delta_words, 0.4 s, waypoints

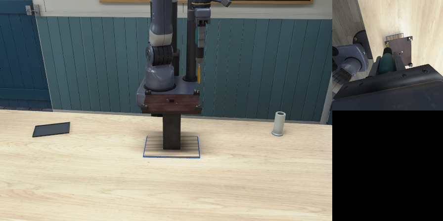R 118 253 1089, 1 100 0, 6 0 -100, 34. Base. Camera 649, 0 43 90, 100 1 0

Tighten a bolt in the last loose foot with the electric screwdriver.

R up 1 tipaway 0 close 34 B500500500
